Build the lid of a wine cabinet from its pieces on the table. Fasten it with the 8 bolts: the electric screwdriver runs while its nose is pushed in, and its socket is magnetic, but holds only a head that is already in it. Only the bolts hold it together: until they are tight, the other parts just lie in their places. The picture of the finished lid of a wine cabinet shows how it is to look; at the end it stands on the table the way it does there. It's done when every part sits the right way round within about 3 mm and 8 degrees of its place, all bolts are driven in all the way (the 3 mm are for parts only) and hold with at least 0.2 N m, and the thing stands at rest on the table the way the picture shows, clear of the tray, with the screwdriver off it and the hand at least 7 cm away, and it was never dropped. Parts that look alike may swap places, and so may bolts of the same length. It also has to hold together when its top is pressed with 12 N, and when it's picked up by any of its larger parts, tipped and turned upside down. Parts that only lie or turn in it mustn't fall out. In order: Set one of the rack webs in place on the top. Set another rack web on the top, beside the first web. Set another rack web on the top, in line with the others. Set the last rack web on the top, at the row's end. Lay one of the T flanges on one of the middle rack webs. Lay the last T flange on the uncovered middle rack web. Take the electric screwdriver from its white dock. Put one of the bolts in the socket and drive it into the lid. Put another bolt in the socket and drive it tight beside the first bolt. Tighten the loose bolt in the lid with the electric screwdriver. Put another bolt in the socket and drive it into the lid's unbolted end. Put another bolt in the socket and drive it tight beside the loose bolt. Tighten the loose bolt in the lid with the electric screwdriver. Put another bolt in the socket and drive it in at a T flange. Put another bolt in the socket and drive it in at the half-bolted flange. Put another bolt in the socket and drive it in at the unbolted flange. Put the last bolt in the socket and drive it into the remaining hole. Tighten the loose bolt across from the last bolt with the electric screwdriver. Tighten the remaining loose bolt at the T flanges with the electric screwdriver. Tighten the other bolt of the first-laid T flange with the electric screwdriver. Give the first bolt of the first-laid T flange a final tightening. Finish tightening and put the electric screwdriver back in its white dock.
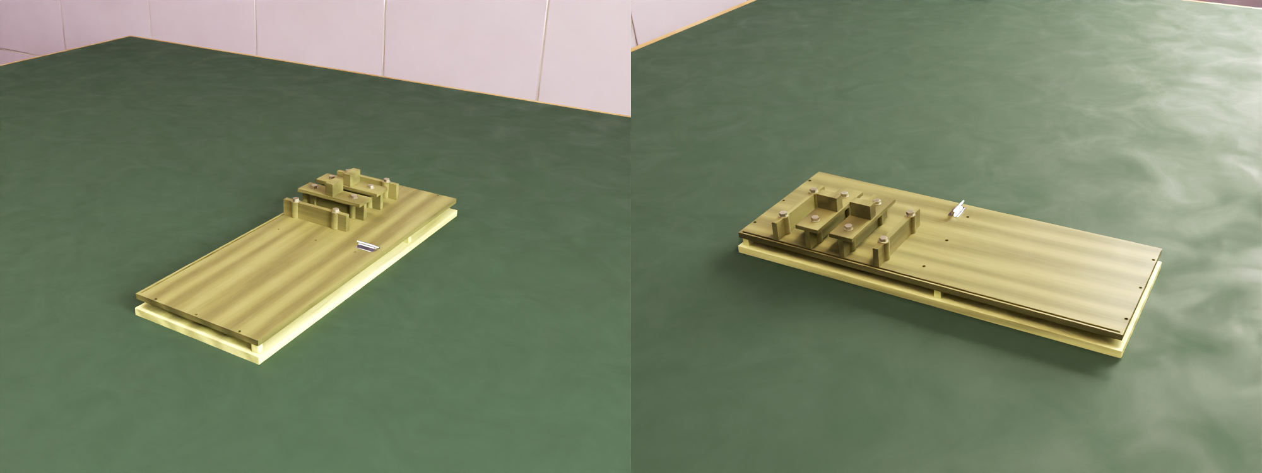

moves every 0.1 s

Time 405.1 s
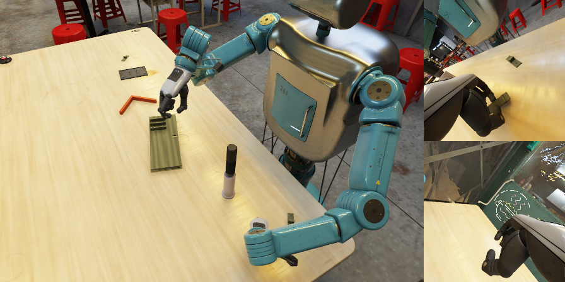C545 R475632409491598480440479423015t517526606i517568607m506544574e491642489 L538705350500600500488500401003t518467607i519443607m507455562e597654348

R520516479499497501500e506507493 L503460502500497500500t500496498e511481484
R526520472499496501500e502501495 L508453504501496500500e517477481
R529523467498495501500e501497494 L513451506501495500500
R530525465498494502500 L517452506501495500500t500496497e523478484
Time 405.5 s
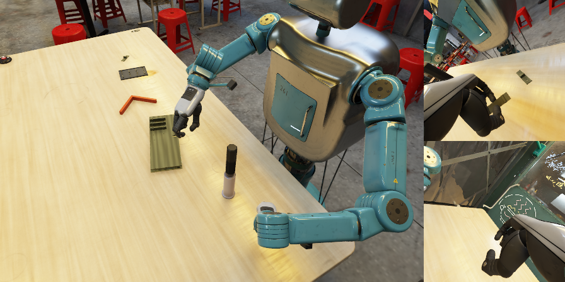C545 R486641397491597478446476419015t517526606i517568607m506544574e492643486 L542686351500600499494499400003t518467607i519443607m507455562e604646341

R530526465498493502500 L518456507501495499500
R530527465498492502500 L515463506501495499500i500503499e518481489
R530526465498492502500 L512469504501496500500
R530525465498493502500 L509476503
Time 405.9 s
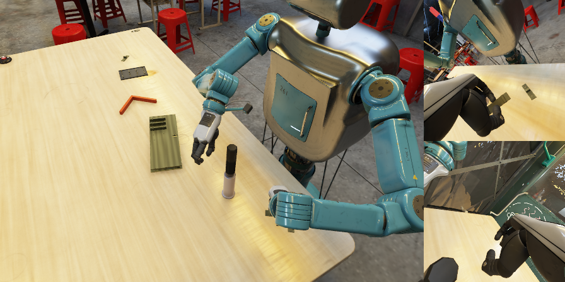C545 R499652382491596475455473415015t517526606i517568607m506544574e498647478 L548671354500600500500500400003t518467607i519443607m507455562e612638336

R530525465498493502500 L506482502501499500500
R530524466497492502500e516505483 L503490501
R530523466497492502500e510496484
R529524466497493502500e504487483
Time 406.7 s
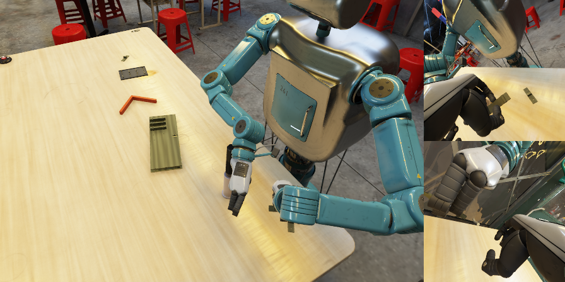C545 R521671355491594468473467410015t517526606i517568607m506544574e507642462 L549668354500600500500500400003t518467607i519443607m507455562e613636335

R515514480499497500500e510487483
R512511485
R509508489499499500500e508494490
R505505494
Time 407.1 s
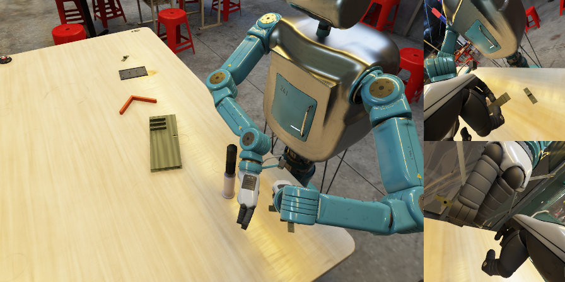C545 R526676349491594467476466409015t517526606i517568607m506544574e511638456 L549668354500600500500500400003t518467607i519443607m507455562e613636335

hold
R500500500
hold
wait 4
Li500502499
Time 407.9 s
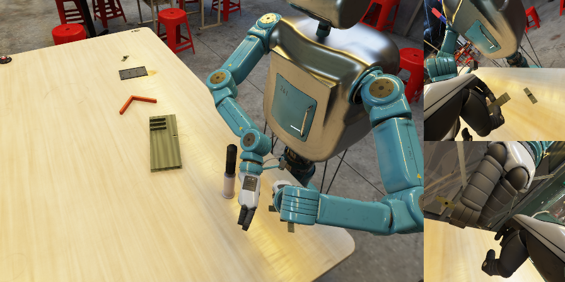C545 R526676349491594467476466409015t517526606i517568607m506544574e511637456 L549668354500600500500500400003t518467607i519443607m507455562e613636335

hold
hold
hold
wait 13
Lt500496497
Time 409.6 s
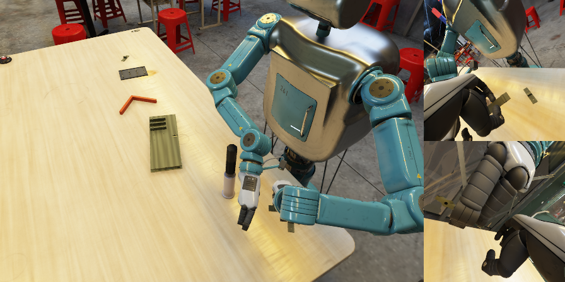C545 R526676349491594467476466409015t517526606i517568607m506544574e511637456 L549668354500600500500500400003t518466606i518442607m507455562e613636335

Li500503500
hold
hold
hold
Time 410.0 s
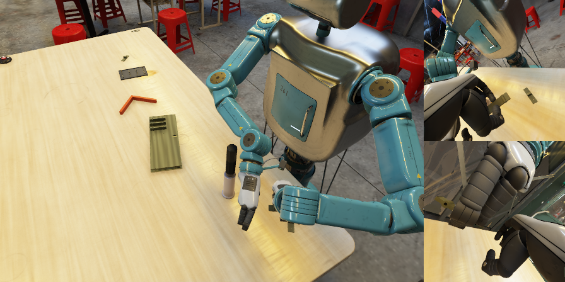C545 R526676349491594467476466409015t517526606i517568607m506544574e511637456 L549668354500600500500500400003t518466606i518442608m507455562e613636335

hold
hold
Li501504498
hold
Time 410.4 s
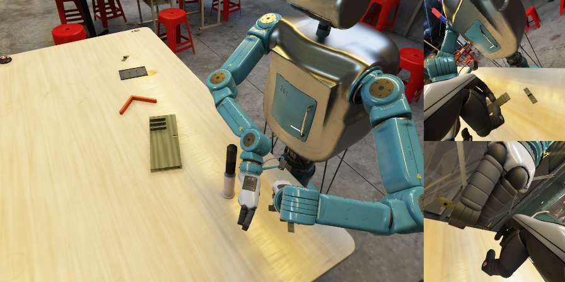C545 R526676349491594467476466409015t517526606i517568607m506544574e511637456 L549668354500600500500500400003t518466606i518442608m507455562e613636335

hold
hold
Li500503499
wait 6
R500495500
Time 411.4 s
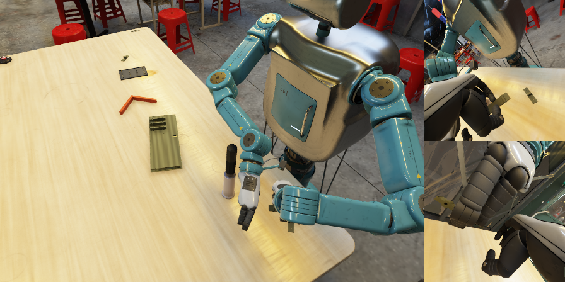C545 R526676349491594467476466409015t517526606i517568607m506544574e511637456 L549668354500600500500500400003t518466606i518442608m507455562e613636335

R500487499
R500475499e494480497
R500464499e491469496
R500460500
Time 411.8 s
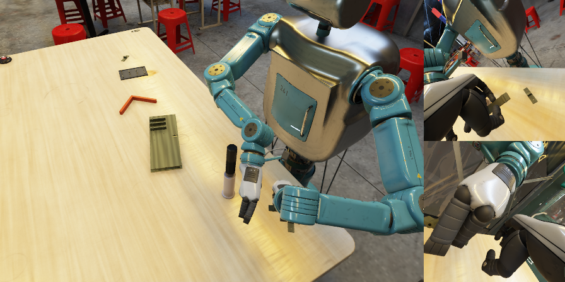C545 R526664348491594467476466409015t517526606i517568607m506544574e509630455 L549668354500600500500500400003t518466606i518442608m507455562e613636335

R500462500e493468497
R501468500e495469497
R500475499
R501484500
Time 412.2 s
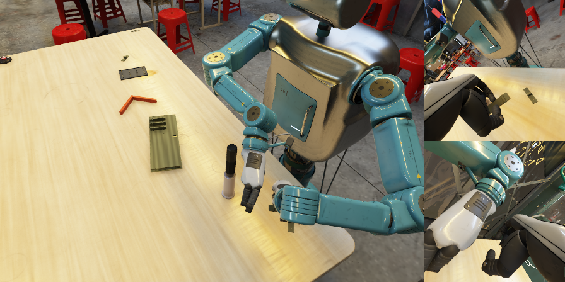C545 R527652348491594467476466409015t517526606i517568607m506544574e507619454 L549668354500600500500500400003t518466606i518442608m507455562e613636335

hold
hold
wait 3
R499500500
R498500502500500498500
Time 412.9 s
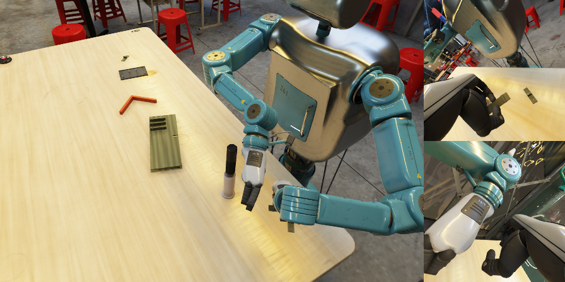C545 R527651348491594467476466409015t517526606i517568607m506544574e507618454 L549668354500600500500500400003t518466606i518442608m507455562e613636335

R494501505501501495500
R490502510501502492500e491512510
R485503515501503489500e488520515
R478503520501504486500e485526521
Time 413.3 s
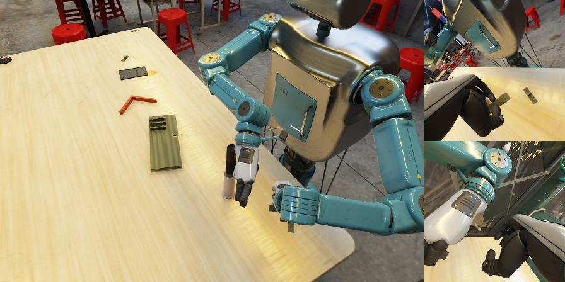C545 R523652352501595468470470410015t517526606i517568607m506544574e503623458 L549668354500600500500500400003t518466606i518442608m507455562e613636335

R471504526500505483500e484530527
R464506533500506481500e484535534
R456507541500507481500e485538541
R450510550500508482500e488540548
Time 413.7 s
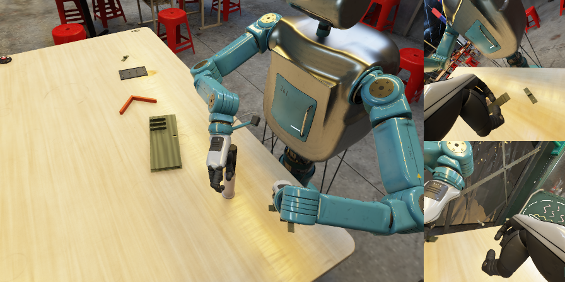C545 R509654366522592467456480413015t517526606i517568607m506544574e497637472 L549668354500600500500500400003t518466606i518442608m507455562e613636335

R444514560499509483500e492541555
R442517570499510486500e497540561
R442519580500511489500e502537566 L500500500
R445519589501511492500e507531569
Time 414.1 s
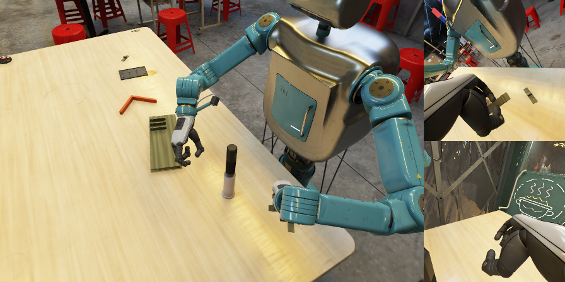C545 R486660393535585462440489421015t517526606i517568607m506544574e495653497 L549668354500600501500501400003t518466606i518442608m507455562e613636335

R451518596503511495500e512524571
R459515599505509499500e515515571
R468511598506508502500e518507568
R477506594508506505500e519500564
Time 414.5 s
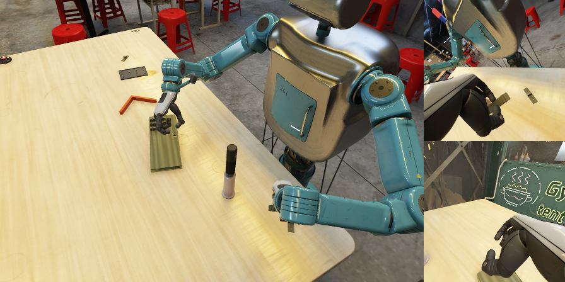C545 R468666434532586461429494429015t517526606i517568607m506544574e501660526 L549668354500600501500501400003t518466606i518442608m507455562e613636335

R486501588510504506500e519493559
R494496578512502507500e517487552
R499493567512500508500
R502491555512499507500e513482537
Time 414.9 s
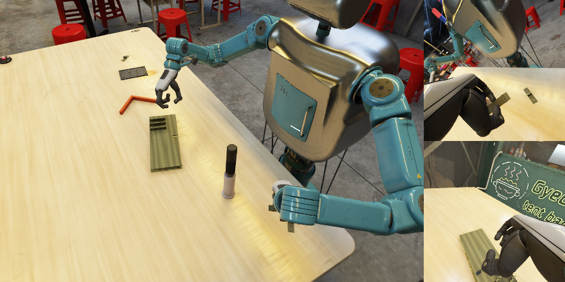C545 R464665467521594473427496432015t517526606i517568607m506544574e508656549 L549668354500600501500501400003t518466606i518442608m507455562e613636335

R504490544511498506500
R504490534509498505500
R504492524507498504500
R503495514505498503500
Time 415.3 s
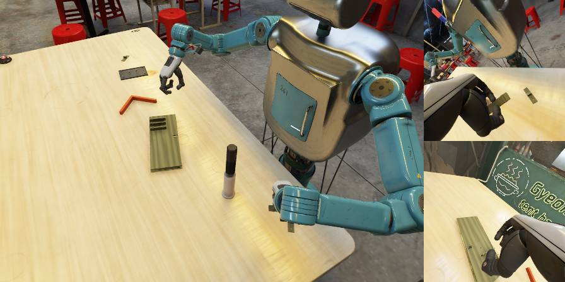C545 R465661483514598485429499430015t517526606i517568607m506544574e512649559 L549668354500600500500500400003t518466606i518442608m507455562e613636335

R502498506
R500499502501500500500
hold
R500500500
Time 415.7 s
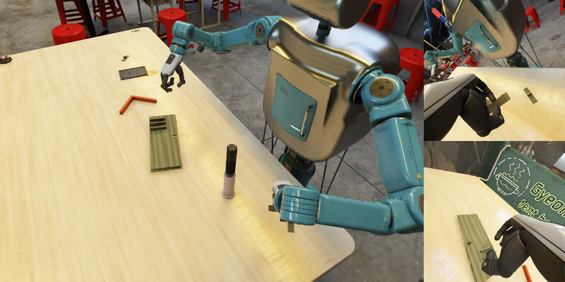C545 R466661485512598488429500429015t517526606i517568607m506544574e512648560 L549668354500600500500500400003t518466606i518442608m507455562e613636335

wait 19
Li501504498
hold
hold
B500498500
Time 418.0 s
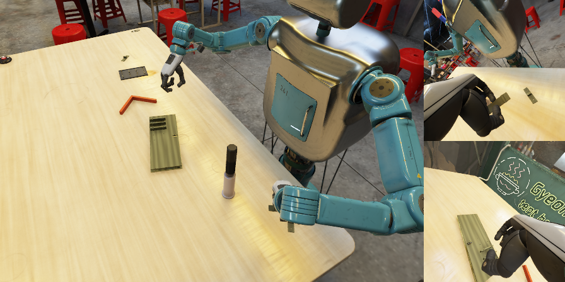C545 R466661485513598488429500429015t517526606i517568607m506544574e512648560 L549668354500600500500500400003t518466606i519442607m507455562e613636335

Li500503499 B499495502
B498490503
B496484504
B495478506
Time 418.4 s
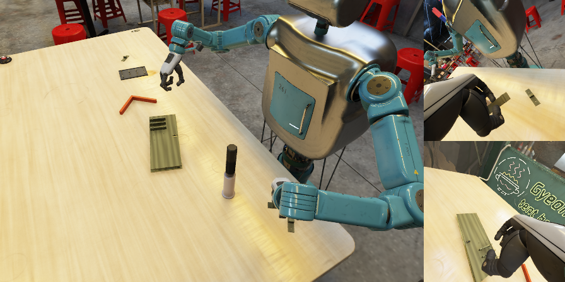C545 R464661487513598488430500429015t517526606i517568607m506544574e510648563 L549668357500600501501501400003t518466606i518442607m507455562e613636340

B495474507
B494470508
Lt501496498 B493465510
B492460511
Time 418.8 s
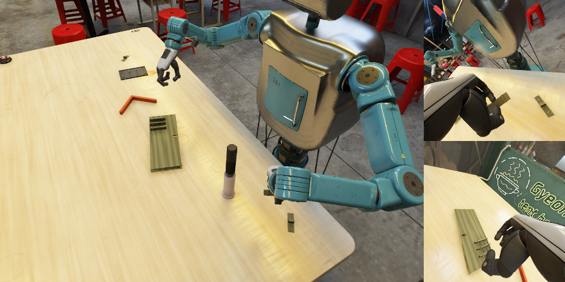C545 R460661496513598488432500427015t517526606i517568607m506544574e504648574 L547668369500600501504501400003t518466606i518442607m507455562e612636352

B491456512
B490452513
B489449514
B489445515
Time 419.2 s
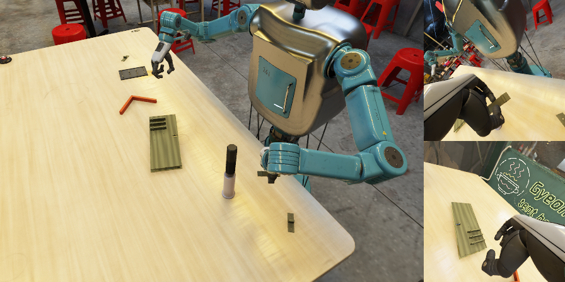C545 R452661511513598489435500424015t517526606i517568607m506544574e493648590 L544668387500600501508501400003t518466607i518442607m507455562e609636373

B489442516
B488439517
B487436517
B487434518
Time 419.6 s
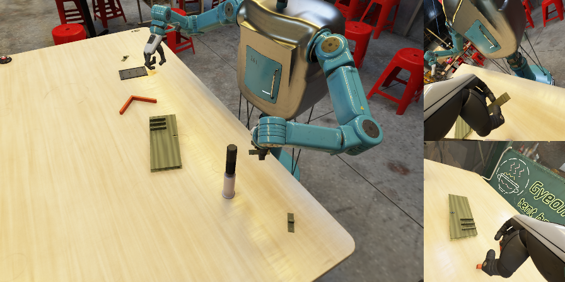C545 R441661529514598490439500421015t517526606i517568607m506544574e478648609 L540668409500600501513501401003t518466607i518442607m507455562e605636399

B487432519
B486430519
Lt500496497 B486429519
B486428520
